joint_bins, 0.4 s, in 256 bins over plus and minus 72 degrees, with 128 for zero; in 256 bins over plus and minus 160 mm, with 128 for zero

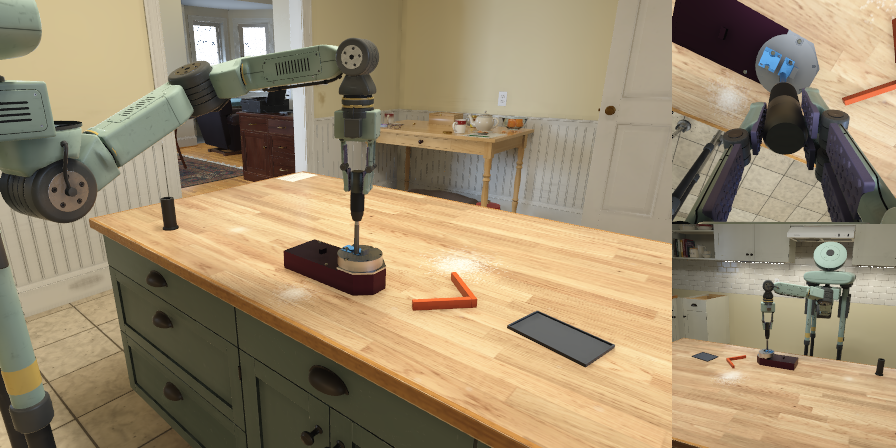R joints -14 114 87 80 67 97 -95, 716 -269 998, 1 0 -100, 46 -89 0, 29. Torso joints 616. Base. Camera 12 -884 1222, 68 66 -32, 69 -72 -1

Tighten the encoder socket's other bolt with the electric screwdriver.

128 128 128 128 128 128 128 0 128 128 128 128
